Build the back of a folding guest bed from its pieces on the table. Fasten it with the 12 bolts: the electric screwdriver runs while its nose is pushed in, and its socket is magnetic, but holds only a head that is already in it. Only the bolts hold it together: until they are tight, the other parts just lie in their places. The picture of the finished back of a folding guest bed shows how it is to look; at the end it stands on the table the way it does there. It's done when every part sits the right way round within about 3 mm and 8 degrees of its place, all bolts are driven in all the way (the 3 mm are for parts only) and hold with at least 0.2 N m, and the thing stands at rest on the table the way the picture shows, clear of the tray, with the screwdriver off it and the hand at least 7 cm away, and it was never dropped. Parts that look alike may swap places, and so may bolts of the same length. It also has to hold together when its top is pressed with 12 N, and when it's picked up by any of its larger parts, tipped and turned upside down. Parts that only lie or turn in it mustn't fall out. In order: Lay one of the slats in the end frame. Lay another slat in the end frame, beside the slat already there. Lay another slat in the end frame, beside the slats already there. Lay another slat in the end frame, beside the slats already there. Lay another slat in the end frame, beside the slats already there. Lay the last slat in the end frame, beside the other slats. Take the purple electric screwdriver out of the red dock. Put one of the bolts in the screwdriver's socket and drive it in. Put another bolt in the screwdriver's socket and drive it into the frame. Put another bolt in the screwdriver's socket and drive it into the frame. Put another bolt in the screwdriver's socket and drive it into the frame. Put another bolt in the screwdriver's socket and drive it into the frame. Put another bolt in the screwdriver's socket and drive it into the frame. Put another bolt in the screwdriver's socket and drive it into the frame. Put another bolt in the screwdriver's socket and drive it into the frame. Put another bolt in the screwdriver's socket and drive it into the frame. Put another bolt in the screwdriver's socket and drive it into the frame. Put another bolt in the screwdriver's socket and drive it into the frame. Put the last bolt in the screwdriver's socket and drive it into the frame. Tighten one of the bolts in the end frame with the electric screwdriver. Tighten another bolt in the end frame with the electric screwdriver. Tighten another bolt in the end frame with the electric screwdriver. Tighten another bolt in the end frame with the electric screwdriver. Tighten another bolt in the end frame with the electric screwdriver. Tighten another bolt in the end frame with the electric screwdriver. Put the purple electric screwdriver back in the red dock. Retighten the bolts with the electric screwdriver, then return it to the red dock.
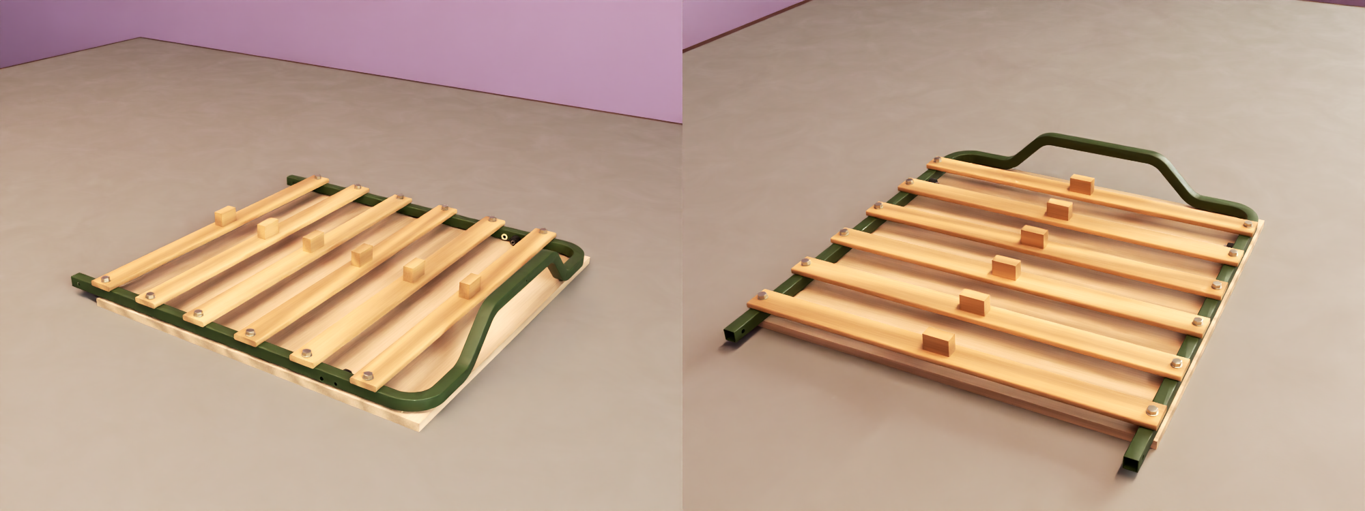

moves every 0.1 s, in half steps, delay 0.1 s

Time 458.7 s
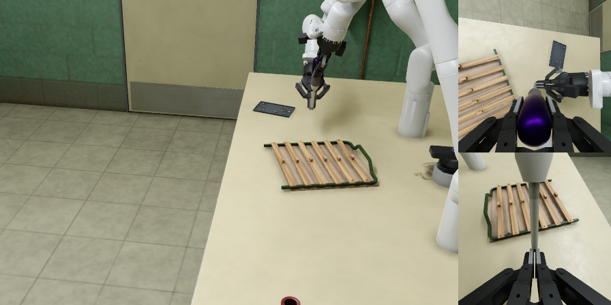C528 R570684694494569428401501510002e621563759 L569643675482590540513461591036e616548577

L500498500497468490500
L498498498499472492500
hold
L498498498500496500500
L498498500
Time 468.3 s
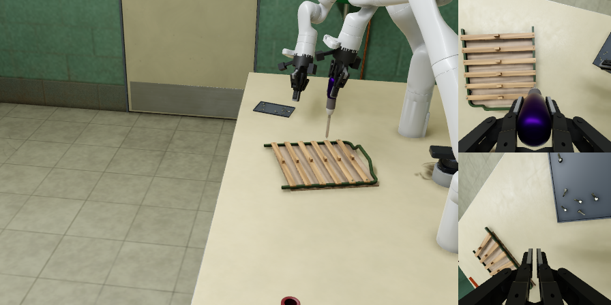C528 R560689721485589456555544571006e612553728 L583659671478598499488499599036e624560602

R493506513502532484500
R492506515502532486500
R493504513502534486500
R493504513502534486500
R491506513500534486500
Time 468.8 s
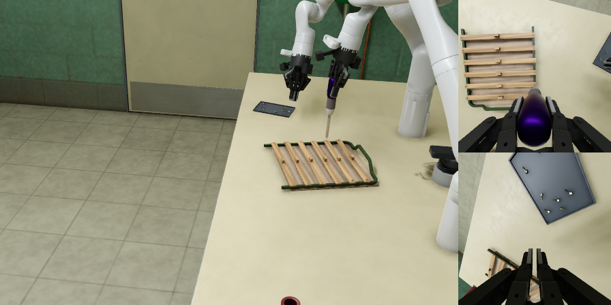C528 R558690724485592462580533550006e609554723 L583659671478598499488499599036e624560602

R491508513500536486500
R491506513501536488500
R491504511501534490500
R494506515501536490500
R493506513501536490500
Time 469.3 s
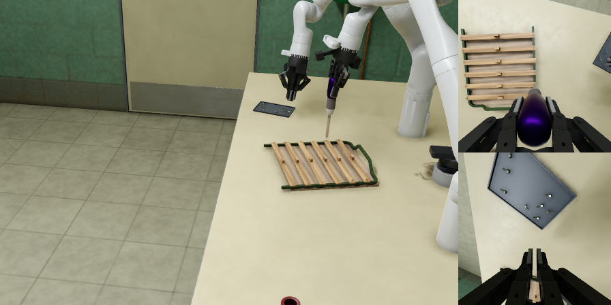C528 R556692728485593468595522520006e606555719 L583659671478598499488499599036e624560602

R494504515501536492500
R491504513501536492500
R493504513501536492500
R491506511501536492500
R491504511501536492500
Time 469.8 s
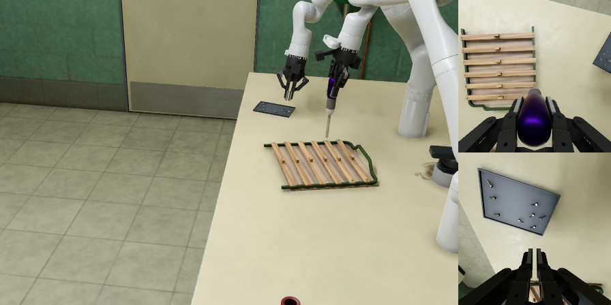C528 R555693731483595473598515490006e604556715 L583659671478598499488499599036e624560602

R493504513501536492500
R493504513501536492500
R493506513501536492500
R491506511501536492500
R493506513501536492500
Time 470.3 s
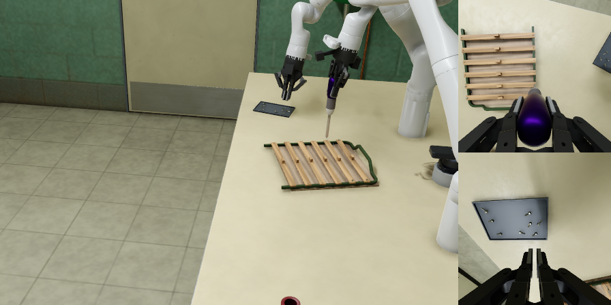C528 R553694734482596480590508458006e601558710 L583659671478598499488499599036e624560602

R493506511501536492500
R491506513501536492500
R491506513501536492500
R495514511501530494500
R495526509502522496500
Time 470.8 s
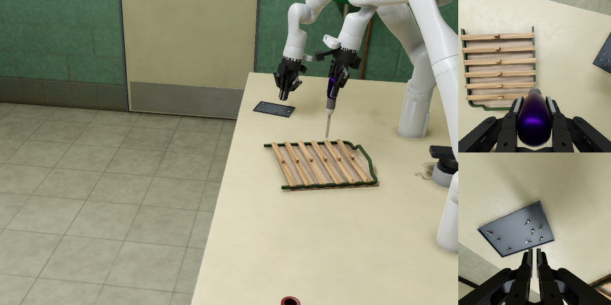C528 R550696738484598487569501427006e597561704 L583659671478598499488499599036e624560602

R498534504502514496500e473526491
R500532502
R500520502500502500500
R500510502
hold
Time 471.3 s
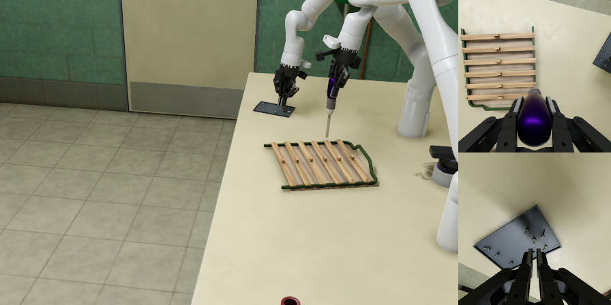C528 R550703739486598489559500420006e592566703 L583659671478598499488499599036e624560602

hold
hold
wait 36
R500508500 L502500500
R498518498 L502502500
R500522498 L502502500
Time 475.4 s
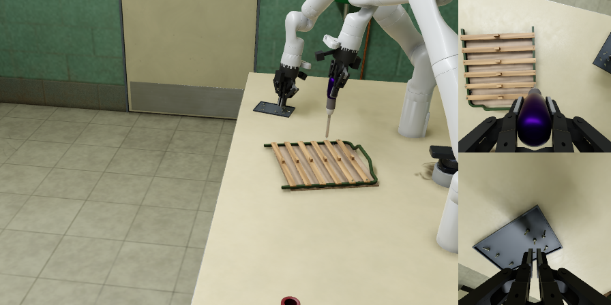C528 R550703739485598489560500420006e592566703 L583659671478598499488499599036e624560602

R498516498
R498512500 L500500500
R498510500 L500502500
R500508500
R500508500
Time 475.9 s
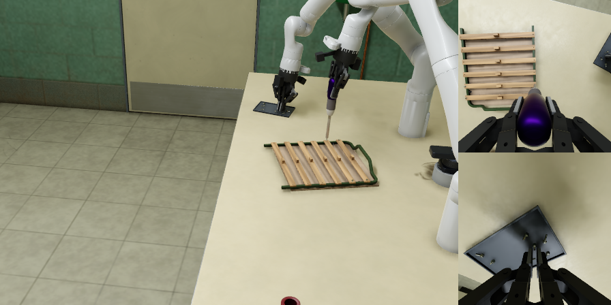C528 R549708739486598489560500420006e589569704 L583660671478598499488499599036e624560602

R502506500 L502498500
R500506502500500500495
hold
L498496502
R502506500
